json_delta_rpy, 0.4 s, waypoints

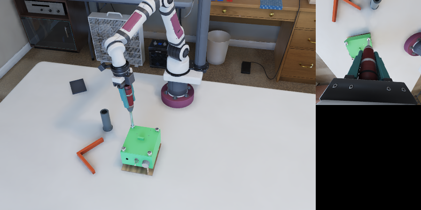R 342 -128 1010, 3 12 -99, -97 26 0, 34. Camera 1150 214 1787, -71 -20 -68, -24 97 -3

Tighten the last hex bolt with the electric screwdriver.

{"arm": {"position": {"x": -0.8, "y": 0.6, "z": -3.0}, "rotation": {"roll": -0.1, "pitch": -0.1, "yaw": 0.0}, "grip": 0.30}}
